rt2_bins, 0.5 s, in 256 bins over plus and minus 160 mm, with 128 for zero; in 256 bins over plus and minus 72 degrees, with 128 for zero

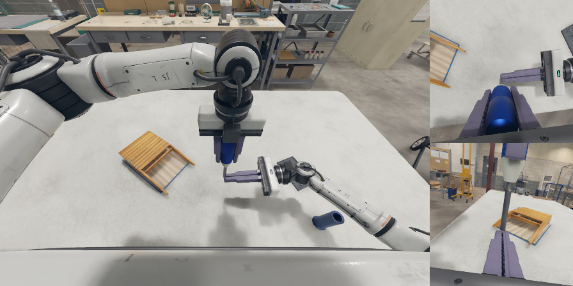R 366 -44 116, 1 98 -18, 100 -1 0, 2. L 365 -33 259, 0 0 -100, -1 -100 0, 37. Base. Head 0 52. Camera 145 0 605, 62 0 -79, 0 -100 0

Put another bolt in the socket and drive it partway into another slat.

0 128 128 128 128 128 128 254 128 128 127 128 128 128 255 128 128 128 128 128
